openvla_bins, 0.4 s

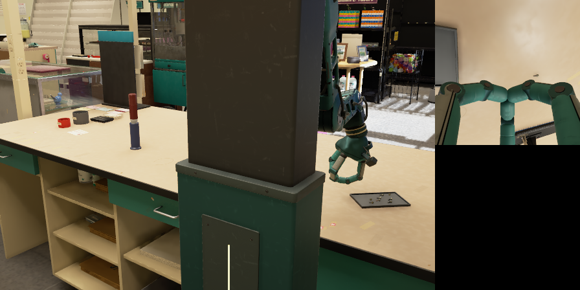R 351 108 1303, -35 87 36, -91 -40 9, 1, tips 0 -9 136, 7 4 135, -9 5 136. Base. Camera 543, -1 -96 -28

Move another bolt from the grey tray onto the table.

105 141 126 112 180 143 0 128 128 128 128 128 128 128 128 128 128 128 128
